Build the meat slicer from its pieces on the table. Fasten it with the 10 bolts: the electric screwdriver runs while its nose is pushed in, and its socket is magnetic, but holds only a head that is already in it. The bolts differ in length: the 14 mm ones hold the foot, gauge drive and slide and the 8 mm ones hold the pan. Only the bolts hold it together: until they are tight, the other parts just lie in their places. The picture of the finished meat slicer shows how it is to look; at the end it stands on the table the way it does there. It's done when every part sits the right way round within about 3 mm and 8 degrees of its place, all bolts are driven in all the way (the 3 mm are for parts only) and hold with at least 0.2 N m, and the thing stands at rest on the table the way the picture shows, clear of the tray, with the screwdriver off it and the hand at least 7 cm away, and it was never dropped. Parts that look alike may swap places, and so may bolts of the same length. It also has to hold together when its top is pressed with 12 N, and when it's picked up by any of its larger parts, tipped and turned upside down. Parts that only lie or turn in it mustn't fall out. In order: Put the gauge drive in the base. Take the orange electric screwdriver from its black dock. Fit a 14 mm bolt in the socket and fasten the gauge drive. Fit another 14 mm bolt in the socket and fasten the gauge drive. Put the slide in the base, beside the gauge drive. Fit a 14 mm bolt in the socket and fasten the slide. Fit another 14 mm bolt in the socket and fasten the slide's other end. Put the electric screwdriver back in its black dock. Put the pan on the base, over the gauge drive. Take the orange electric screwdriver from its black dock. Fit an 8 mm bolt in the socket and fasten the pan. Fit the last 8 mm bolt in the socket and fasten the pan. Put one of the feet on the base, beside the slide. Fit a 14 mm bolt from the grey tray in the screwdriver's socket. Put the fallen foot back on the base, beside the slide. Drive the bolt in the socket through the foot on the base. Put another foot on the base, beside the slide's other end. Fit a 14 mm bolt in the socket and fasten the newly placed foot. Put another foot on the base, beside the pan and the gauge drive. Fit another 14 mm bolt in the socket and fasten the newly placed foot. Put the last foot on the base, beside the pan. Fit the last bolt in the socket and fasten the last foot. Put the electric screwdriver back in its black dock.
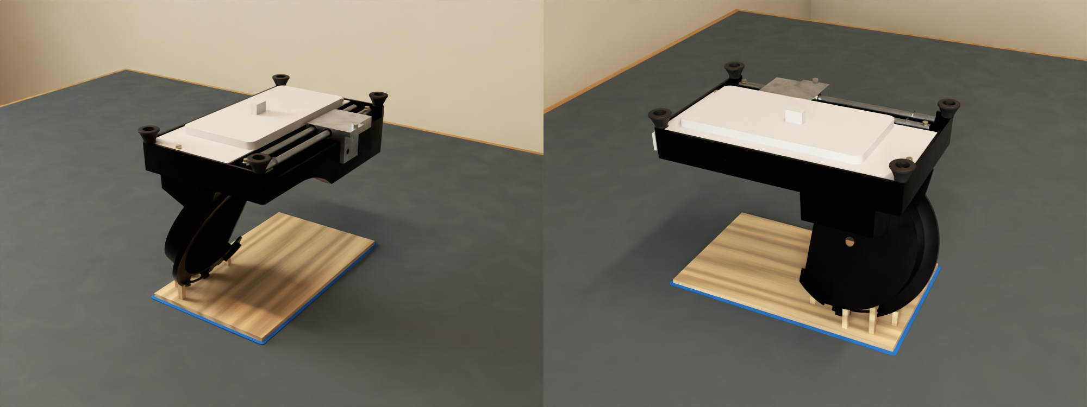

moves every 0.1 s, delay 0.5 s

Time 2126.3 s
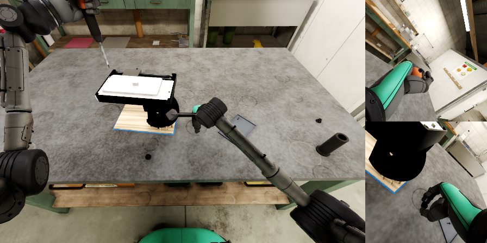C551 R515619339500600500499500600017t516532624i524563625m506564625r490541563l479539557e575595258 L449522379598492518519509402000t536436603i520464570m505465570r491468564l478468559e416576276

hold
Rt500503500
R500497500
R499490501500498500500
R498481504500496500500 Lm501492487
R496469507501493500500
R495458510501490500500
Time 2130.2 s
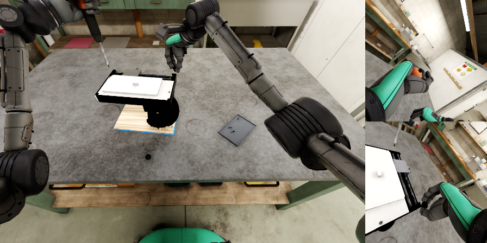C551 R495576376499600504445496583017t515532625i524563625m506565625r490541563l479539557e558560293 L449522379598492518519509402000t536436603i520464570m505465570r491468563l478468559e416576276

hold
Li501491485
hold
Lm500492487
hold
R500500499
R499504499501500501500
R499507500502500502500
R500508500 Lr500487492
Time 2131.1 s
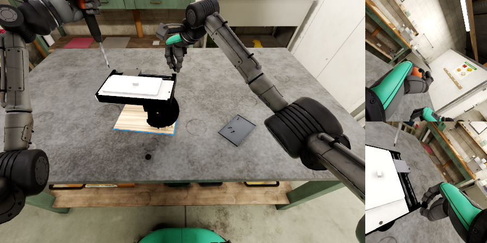C551 R495576376499600504445496583017t515532625i524563625m506565625r490541563l479539557e558560293 L449522379598492518519509402000t536436603i520464570m506465570r491468563l478468559e416576276

R501507500
hold
Li502491485
hold
Lm499492487
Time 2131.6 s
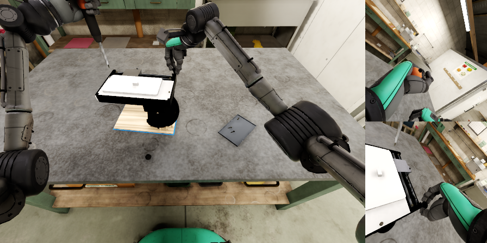C551 R494579376497600506445493583017t515532625i524563625m506565625r490541563l479539557e558562292 L449522379598492518519509402000t536436603i520464570m506465570r491468564l478468559e416576276

Lr500487491
hold
hold
hold
hold
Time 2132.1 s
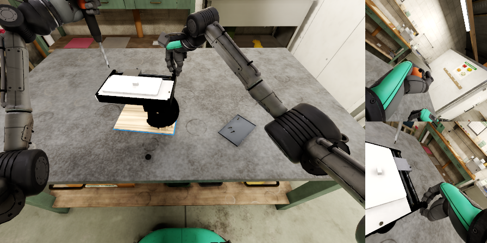C551 R495580376497600506445493583017t515532625i524563625m506565625r490541563l479539557e559563291 L449522379598492518519509402000t536436603i520464570m506465570r491468564l478468559e416576276

Lm500492488
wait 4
Lm501492487
hold
hold
hold
Ll500490489
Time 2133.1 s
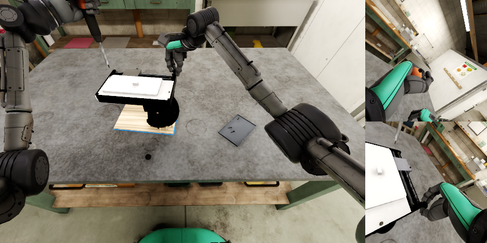C551 R494580376497600506445493583017t515532625i524563625m506565625r490541563l479539557e559563291 L449522379598492518519509402000t536436603i520464570m506465570r491468564l478468559e416576276

hold
hold
hold
Lm500492488
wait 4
R500500499
R499500499501500501500
R500501499 Li501491485m499492487l499490490
R500501500
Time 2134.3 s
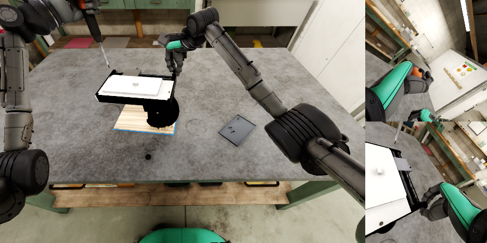C551 R494580376497600506445493583017t515532625i524563625m506565625r490541563l479539557e559563291 L449522379598492518519509402000t536436603i520464570m506465570r491468564l478468559e416576276

R500501500
Rt500502499m500499500
Rt500501500
Rt500499500i500501500m500501500
Rt500498500i500502500m500502500 Lm500492487
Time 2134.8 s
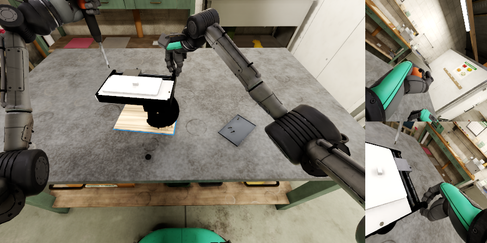C551 R494580376496600507445492583017t515532625i524563625m506565625r490541563l479539557e559564291 L449522379598492518519509402000t536436603i520464570m505465570r491468564l478468559e416576276

Rt500498500i500503500m500503500 Ll500490490
Rt500497500i500503500m500503500
Rt500494500i500505500m500504500r500500501l500500501
Ri500503500m500502500r500500502l500500502
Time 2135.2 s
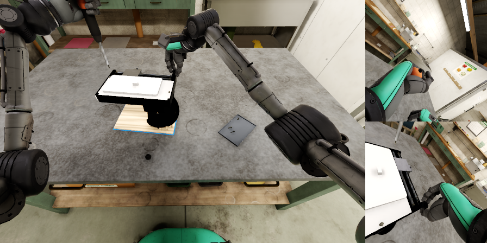C551 R494580376496600507445492583018t515531624i524563625m506565626r490541563l479539557e559564291 L449522379598492518519509402000t536436603i520464570m505465570r491468564l478468559e416576276

Rt500496500i500502500 Lm501492487
Rr500500502
Rr500499501l501500501
R500496499 Li502491485
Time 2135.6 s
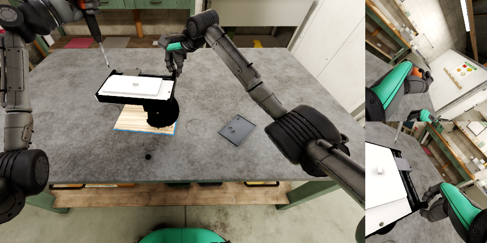C551 R494581376496600507445492583024t515529625i524567625m506568625r490541563l479539557e559564291 L449522379598492518519509402000t536436603i520464570m505465570r491468564l478468559e416576276

R500491498
R500483498
R500479499
R501480499
R501485499
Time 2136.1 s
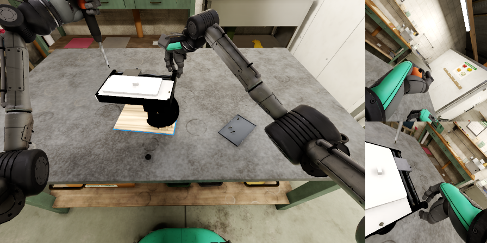C551 R494581376497600507445492583031t515524624i524569625m506570626r490540566l479539559e559564291 L449522379598492518519509402000t536436603i520464570m506465570r491468564l478468559e416576276

R501492499 Lm500492488
R500497499
hold
hold
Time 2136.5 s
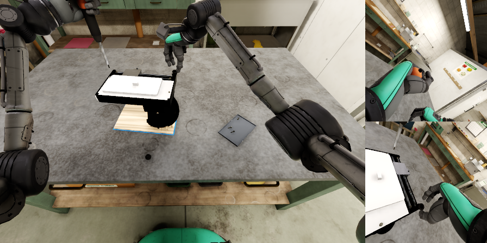C551 R494574376496600507445492583031t515524624i524569625m506570626r490540566l479539559e558561292 L449522379598492518519509402000t536436603i520464570m506465570r491468564l478468559e416576276

hold
hold
hold
hold
Lm499492487
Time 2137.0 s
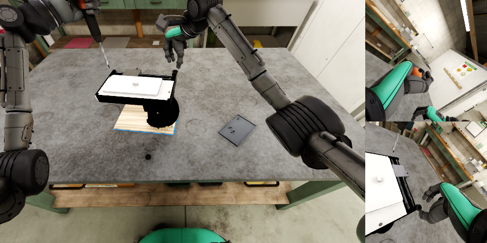C551 R494571376496600507445492583031t515524624i524569625m506570626r490540566l479539559e558559293 L449522379598492518519509402000t536436603i520464570m506465570r491468564l478468559e416576276

hold
hold
hold
hold
hold
Lm500492487l500490489
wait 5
Lm501492488
hold
hold
hold
Ll500490490
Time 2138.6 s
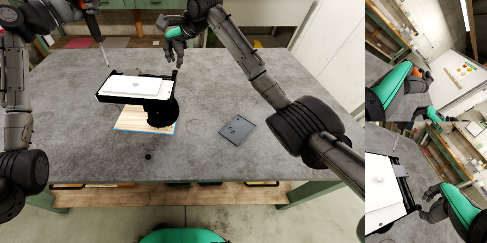C551 R494571376496600507445492583031t515524624i524569625m506570626r490540566l479539559e558559293 L449522379598492518519509402000t536436603i520464570m505465570r491468564l478468559e416576276

hold
hold
Lm500492487
Lr500488490
hold
hold
Lr500487491
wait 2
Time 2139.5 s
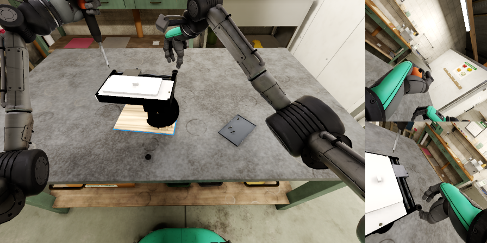C551 R494571376496600507445492583031t515524624i524569625m506570626r490540566l479539559e558559293 L449522379598492518519509402000t536436603i520464570m506465570r491468564l478468559e416576276

Lm499492488
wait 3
Ll499490490
Li501491485
hold
Lm500492487
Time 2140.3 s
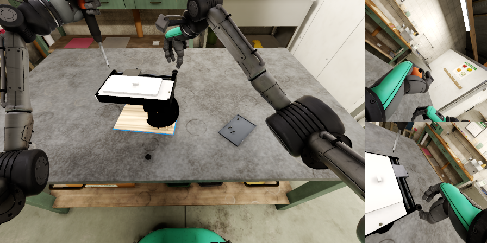C551 R494571376496600507445492583031t515524624i524569625m506570626r490540566l479539559e558559293 L449522379598492518519509402000t536436603i520464570m505465570r491468563l478468559e416576276

hold
hold
hold
Lm501492488l500490490
hold
Lr500487492
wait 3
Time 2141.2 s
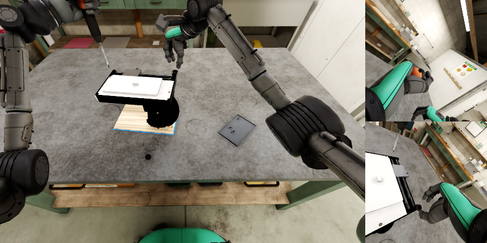C551 R494571376496600507445492583031t515524624i524569625m506570626r490540566l479539559e558559293 L449522379598492518519509402000t536436603i520464570m506465570r491468564l478468559e416576276

hold
hold
Lm500492487
hold
hold
Lr500487491
hold
Li502491485
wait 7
Lm499492488
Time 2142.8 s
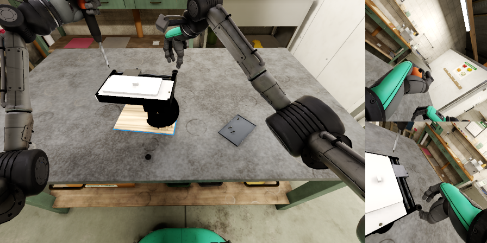C551 R494571376496600507445492583031t515524624i524569625m506570626r490540566l479539559e558559293 L449522379598492518519509402000t536436603i520464570m506465570r491468564l478468559e416576276

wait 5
Lm500492487
hold
hold
hold
hold
Lm501492488
hold
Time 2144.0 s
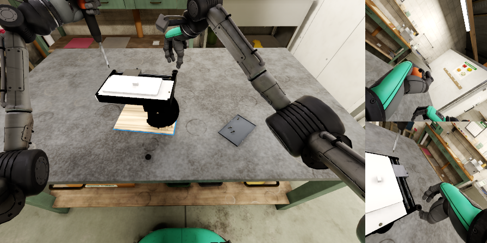C551 R494571376496600507445492583031t515524624i524569625m506570626r490540566l479539559e558559293 L449522379598492518519509402000t536436603i520464570m506465570r491468564l478468559e416576276

hold
hold
hold
hold
hold
Lm500492487
Lr499488491
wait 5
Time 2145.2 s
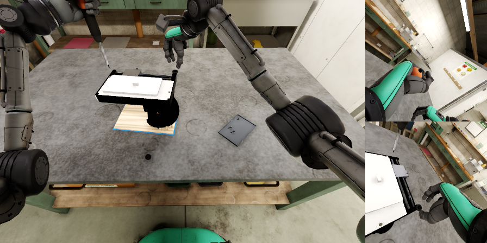C551 R494571376496600507445492583031t515524624i524569625m506570626r490540566l479539559e558559293 L449522379598492518519509402000t536436603i520464570m506465570r491468564l478468559e416576276

hold
Lr500487491
hold
hold
Lm499492488
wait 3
Lr500487491
hold
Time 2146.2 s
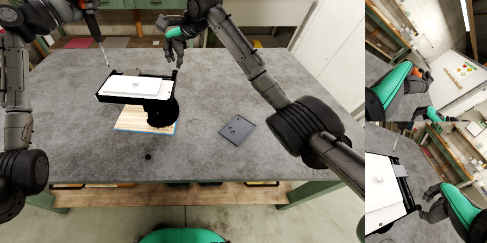C551 R494571376496600507445492583031t515524624i524569625m506570626r490540566l479539559e558559293 L449522379598492518519509402000t536436603i520464570m505465570r491468563l478468559e416576276

Lm500492488
hold
hold
hold
Lm501492487
hold
hold
Ll500490489
hold
hold
hold
Lm500492488
Li501491485
hold
Lr501487491l500490490
hold
hold
hold
Lr500487491
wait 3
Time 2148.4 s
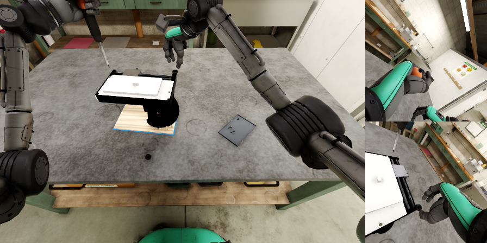C551 R494571376496600507445492583031t515524624i524569625m506570626r490540566l479539559e558559293 L449522379598492518519509402000t536436603i520464570m506465570r491468564l478468559e416576276

hold
Lm499492487
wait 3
Lr499487491
hold
Lm500492488l499490490
hold
hold
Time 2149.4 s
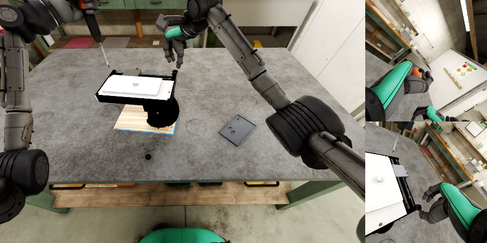C551 R494571376496600507445492583031t515524624i524569625m506570626r490540566l479539559e558559293 L449522379598492518519509402000t536436603i520464570m505465570r491468564l478468559e416576276

hold
hold
Li502491485
Lm501492488l500490490
hold
hold
Lr500487492
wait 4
Lm500492487r500487491
hold
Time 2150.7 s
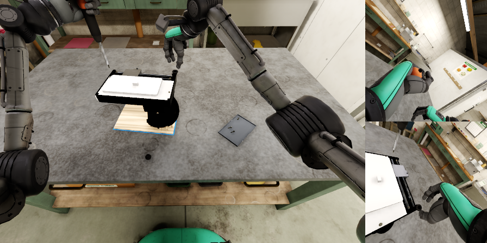C551 R494571376496600507445492583031t515524624i524569625m506570626r490540566l479539559e558559293 L449522379598492518519509402000t536436603i520464570m506465570r491468564l478468559e416576276

hold
hold
hold
hold
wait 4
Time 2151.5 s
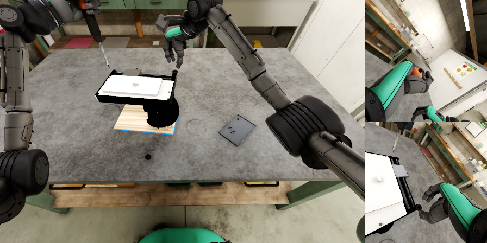C551 R494571376496600507445492583031t515524624i524569625m506570626r490540566l479539559e558559293 L449522379598492518519509402000t536436603i520464570m506465570r491468564l478468559e416576276

hold
hold
Lm499492487
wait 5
Lm500492487
hold
hold
hold
hold
Lm501492487
hold
hold
hold
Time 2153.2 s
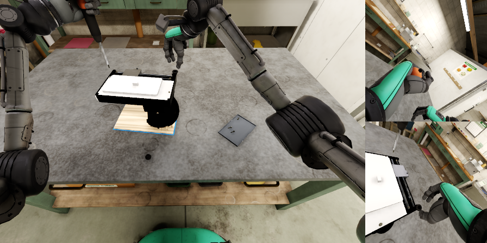C551 R494571376496600507445492583031t515524624i524569625m506570626r490540566l479539559e558559293 L449522379598492518519509402000t536436603i520464570m505465570r491468564l478468559e416576276

hold
hold
hold
Lm500492487l500490489
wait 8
Ll500490490
hold
Lm499492488
hold
hold
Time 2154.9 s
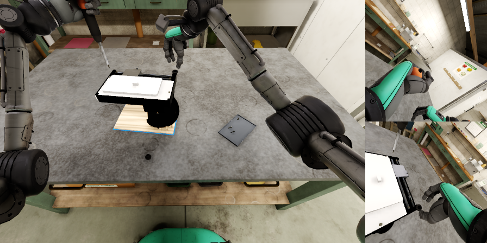C551 R494571376496600507445492583031t515524624i524569625m506570626r490540566l479539559e558559293 L449522379598492518519509402000t536436603i520464570m506465570r491468564l478468559e416576276

hold
hold
hold
Lm500492487
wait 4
Ll499490490
hold
Lm501492487
hold
hold
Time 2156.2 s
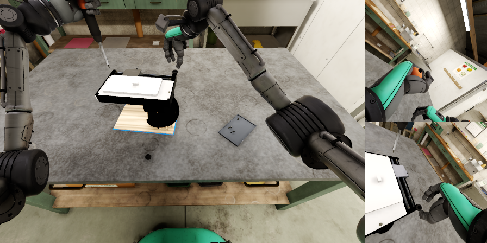C551 R494571376496600507445492583031t515524624i524569625m506570626r490540566l479539559e558559293 L449522379598492518519509402000t536436603i520464570m505465570r491468564l478468559e416576276

hold
Li501491484
Lr501487490
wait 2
Lm500492488r500487491l500490490
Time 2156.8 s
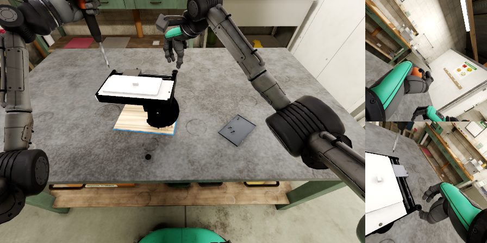C551 R494571376496600507445492583031t515524624i524569625m506570626r490540566l479539559e558559293 L449522379598492518519509402000t536436603i520464570m506465570r491468564l478468559e416576276

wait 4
Li502491485
hold
hold
hold
Lm499492488
hold
Lr499487491
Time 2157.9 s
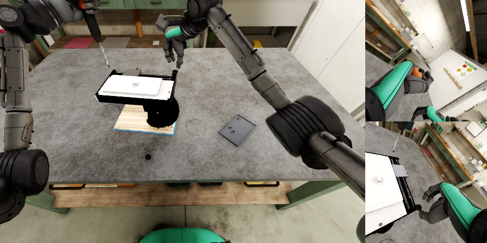C551 R494571376496600507445492583031t515524624i524569625m506570626r490540566l479539559e558559293 L449522379598492518519509402000t536436603i520464570m505465570r491468563l478468559e416576276

hold
hold
hold
Lm500492488
hold
hold
hold
Ll500490489
Lm501492488
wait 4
Li501490485r500487492
hold
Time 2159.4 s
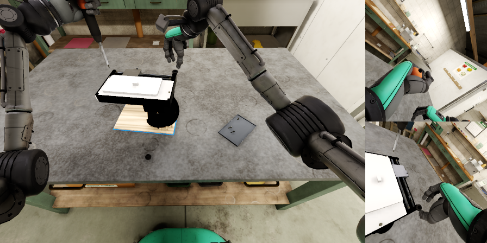C551 R494571376496600507445492583031t515524624i524569625m506570626r490540566l479539559e558559293 L449522379598492518519509402000t536437603i520464570m506465570r491468563l478468559e416576276

Lm500492488l500490490
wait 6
Li502490486
hold
hold
Lr500487491
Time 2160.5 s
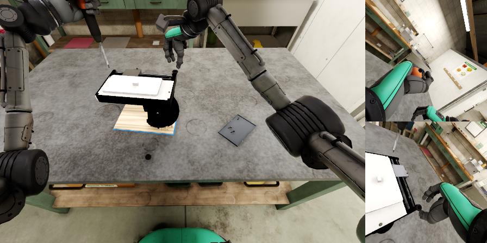C551 R494571376496600507445492583031t515524624i524569625m506570626r490540566l479539559e558559293 L449522379598492518519509402000t536436603i520464570m506465570r491468564l478468559e416576276

Lm499492487
hold
Ll499490490
hold
hold
hold
Lm500492488
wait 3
Lm501492487
